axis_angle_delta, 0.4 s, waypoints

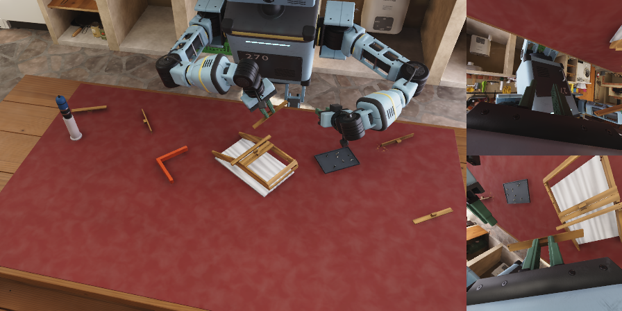R 435 50 232, -22 35 -91, 60 -69 -41, 17. L 355 239 197, -78 -45 -43, 45 -89 12, 30. Base. Camera 1556 206 1241, -65 -17 -74, -22 98 -3

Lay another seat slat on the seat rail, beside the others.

right position: 6.3 -0.1 -6.4; rotation: -0.63 -0.56 0.54 22.5; gripper: 1.0
left position: -2.5 7.2 -2.2; rotation: 0.88 -0.09 0.47 28.9
base: 0.0 0.0 0.0
